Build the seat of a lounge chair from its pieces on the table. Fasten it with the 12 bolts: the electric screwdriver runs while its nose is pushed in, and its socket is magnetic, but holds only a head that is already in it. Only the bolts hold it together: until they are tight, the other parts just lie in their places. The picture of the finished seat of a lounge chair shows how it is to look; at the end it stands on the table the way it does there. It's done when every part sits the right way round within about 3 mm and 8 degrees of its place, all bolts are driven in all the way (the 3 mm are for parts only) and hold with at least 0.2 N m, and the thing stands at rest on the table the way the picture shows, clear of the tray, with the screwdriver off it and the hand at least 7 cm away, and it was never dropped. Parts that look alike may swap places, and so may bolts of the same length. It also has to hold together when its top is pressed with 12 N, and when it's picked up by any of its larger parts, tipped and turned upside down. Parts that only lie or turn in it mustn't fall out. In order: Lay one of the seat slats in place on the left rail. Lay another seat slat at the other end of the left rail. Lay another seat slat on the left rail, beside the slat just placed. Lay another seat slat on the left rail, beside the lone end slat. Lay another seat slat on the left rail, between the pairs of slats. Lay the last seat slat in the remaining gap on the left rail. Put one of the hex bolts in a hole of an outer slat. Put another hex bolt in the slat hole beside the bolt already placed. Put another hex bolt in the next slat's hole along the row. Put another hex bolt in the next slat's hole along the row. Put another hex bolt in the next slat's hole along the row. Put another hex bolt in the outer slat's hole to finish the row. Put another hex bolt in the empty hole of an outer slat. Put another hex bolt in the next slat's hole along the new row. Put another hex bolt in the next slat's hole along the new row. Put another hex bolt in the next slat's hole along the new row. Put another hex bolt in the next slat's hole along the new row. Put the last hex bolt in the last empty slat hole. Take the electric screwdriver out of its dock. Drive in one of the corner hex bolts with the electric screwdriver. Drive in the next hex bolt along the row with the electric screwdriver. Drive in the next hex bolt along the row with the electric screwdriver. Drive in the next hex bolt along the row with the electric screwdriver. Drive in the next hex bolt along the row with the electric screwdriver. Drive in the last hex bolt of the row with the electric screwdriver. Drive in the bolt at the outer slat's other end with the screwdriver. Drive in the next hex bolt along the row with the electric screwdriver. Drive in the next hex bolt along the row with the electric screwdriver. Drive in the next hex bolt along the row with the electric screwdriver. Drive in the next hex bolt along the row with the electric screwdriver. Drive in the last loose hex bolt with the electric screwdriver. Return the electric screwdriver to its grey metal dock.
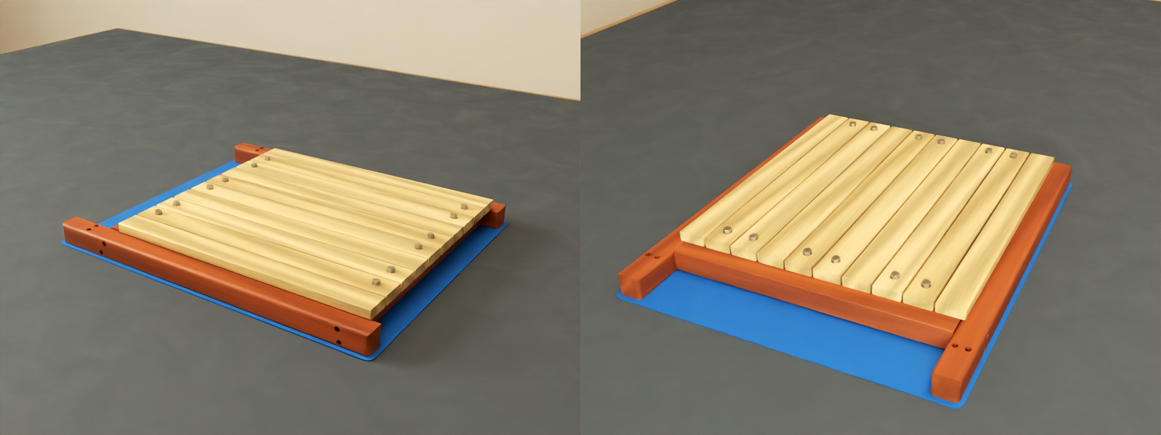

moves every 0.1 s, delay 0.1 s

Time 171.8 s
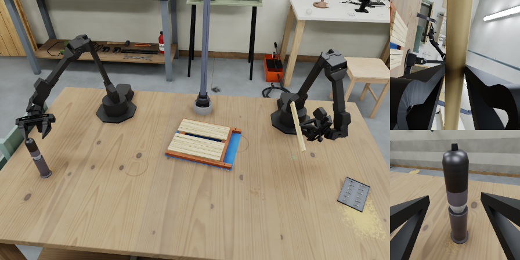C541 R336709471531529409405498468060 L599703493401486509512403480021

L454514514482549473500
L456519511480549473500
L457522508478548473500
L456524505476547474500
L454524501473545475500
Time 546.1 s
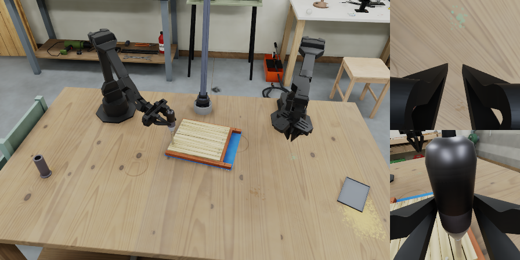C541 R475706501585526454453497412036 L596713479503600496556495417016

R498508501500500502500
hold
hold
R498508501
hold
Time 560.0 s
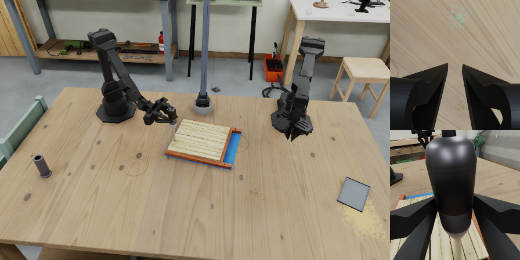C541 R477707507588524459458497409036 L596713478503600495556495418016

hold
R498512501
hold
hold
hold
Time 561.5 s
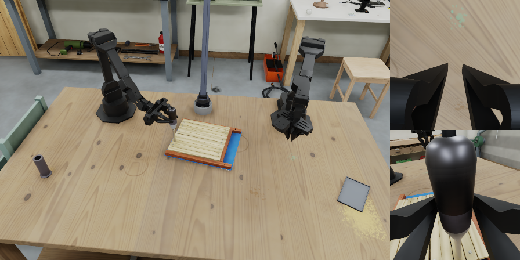C541 R477707507588524459458496409036 L596713478503600495556495418016

hold
hold
hold
hold
hold
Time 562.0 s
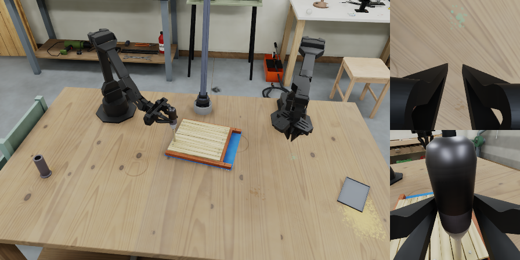C541 R477707507588524459458496409036 L596713478503600495556495418016

hold
hold
hold
hold
hold
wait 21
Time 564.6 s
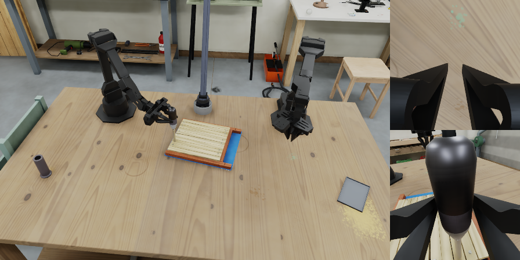C541 R477707507588524459458496409036 L596713478503600495556495418016

R499502500500500501500
R503486500498499497500
R505475500496499495500
R505469499
R505467499
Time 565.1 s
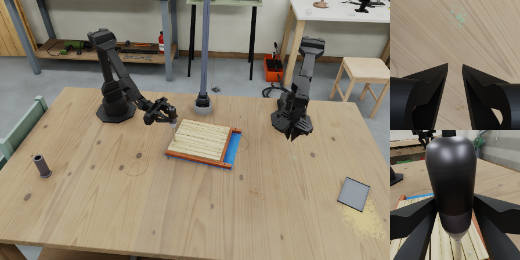C541 R477706507588523459458496409036 L596713478503600495556495418016

R505462500
R503464506
R501473513496497495500
R499480524495494493500
R497487535495492490500
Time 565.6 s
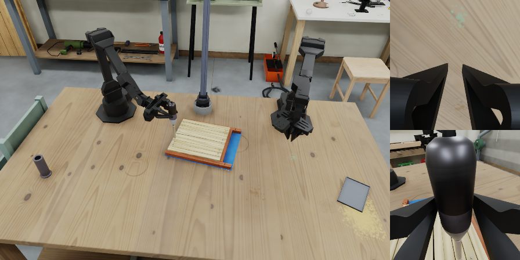C541 R477701509589522460460496409036 L596713478503600495556495418016

R497489539494491489500
R497487534495492489500
R498485524496494490500
hold
hold
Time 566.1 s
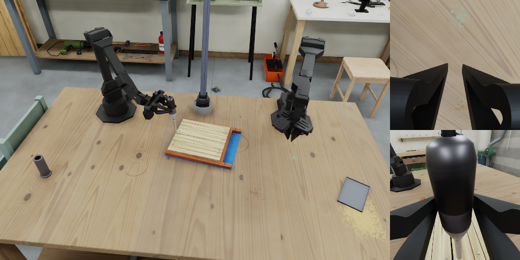C541 R475702521594513468468497405036 L596713478503600495556495418016

R501485503
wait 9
R502487502
R503491503498499497500
R504495503
R505497502
R505499501
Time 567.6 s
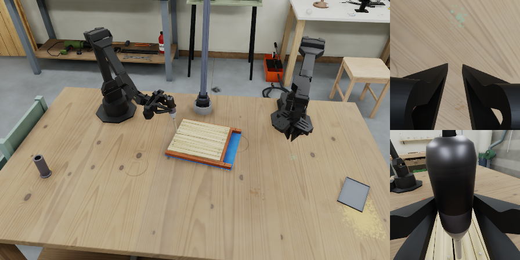C541 R475702521594512468468496405036 L596713478503600495556495418016

R504497500
R504496500
R503496500
R504495500498500498500
R505493499
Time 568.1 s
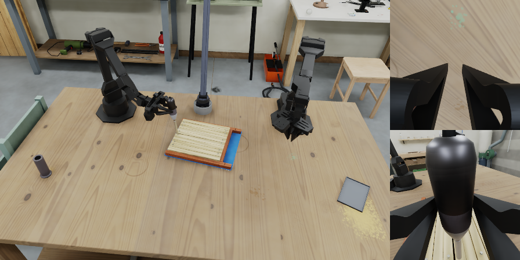C541 R476704521594512468468496405036 L596713478503600495556495418016

R506493498
hold
hold
R505493499
R505493500
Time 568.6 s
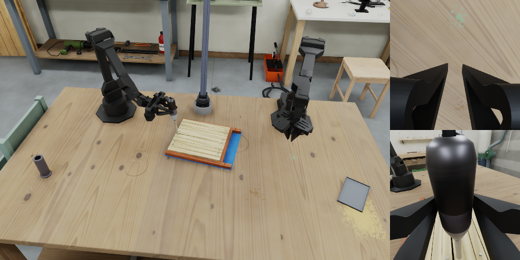C541 R476704521594512467468496406036 L596713478503600495556495418016

R506493500
hold
hold
R505493499
hold
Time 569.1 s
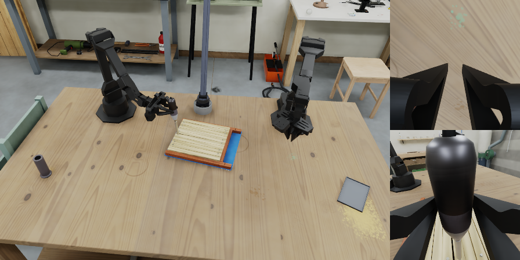C541 R477704520594512467468496405036 L596713478503600495556495418016

R506493499499499499500
R509492498500499501500
R511493497501499503500
R513492497501499504500
R514491498501499505500
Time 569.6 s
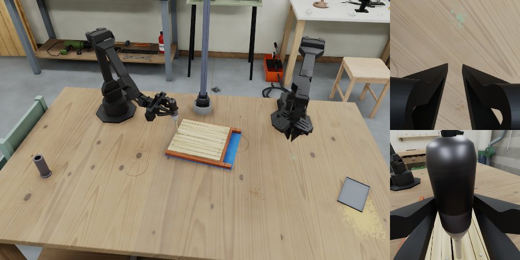C541 R478705519593516467467497406036 L596713478503600495556495418016

R514491499501499505500
R512491500500499504500
R510492501
R507491502
hold
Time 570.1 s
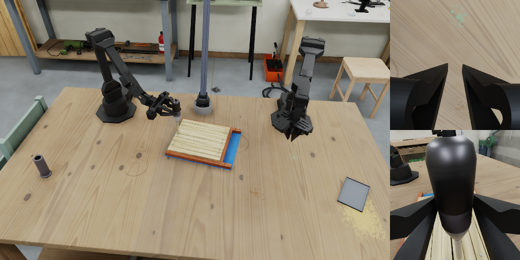C541 R481705518591524467467496406036 L596713478503600495556495418016

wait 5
R504492502
R501496501500499498500
R498501501500500499500
R496505501501500500500
R495509501502501501500
R495511501502501503500
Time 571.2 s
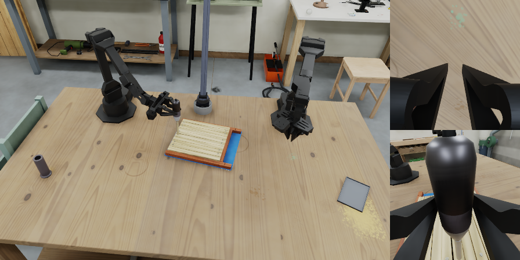C541 R480705518592524468468496405036 L596713478503600495556495418016

R496512501
R496512501
R497512501501500503500
hold
hold
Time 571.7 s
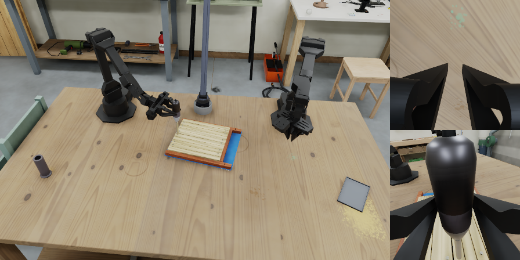C541 R480706518591524467467497406036 L596713478503600495556495418016

hold
hold
hold
hold
hold
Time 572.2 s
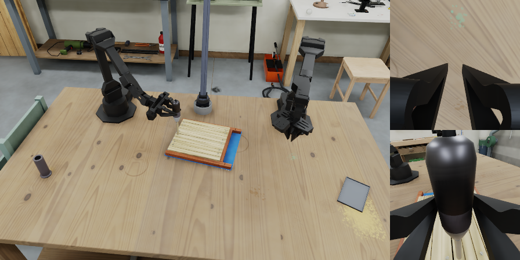C541 R480706518592524467467496406036 L596713478503600495556495418016

hold
R497511501
R497511501501500504500
hold
R496511501
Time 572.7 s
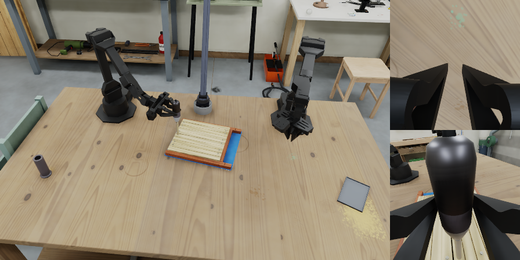C541 R480706518592524468467496406036 L596713478503600495556495418016

hold
R496511501
R496512501
hold
hold
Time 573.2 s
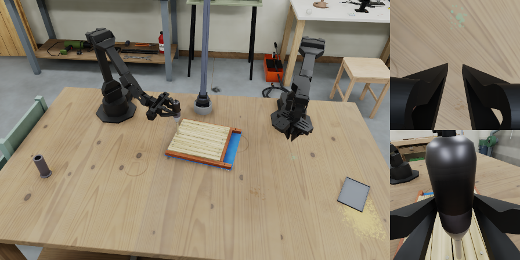C541 R480706518592524468468496405036 L596713478503600495556495418016

hold
hold
hold
R496512501
hold
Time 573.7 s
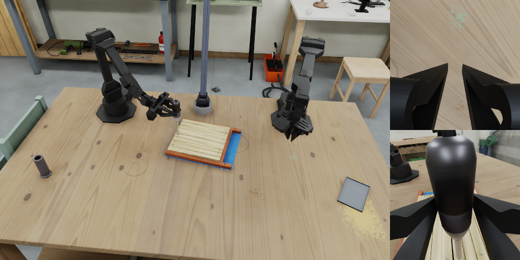C541 R480706518592524468468496405036 L596713478503600495556495418016

hold
R496512502502500504500
R497512502
hold
R497512502
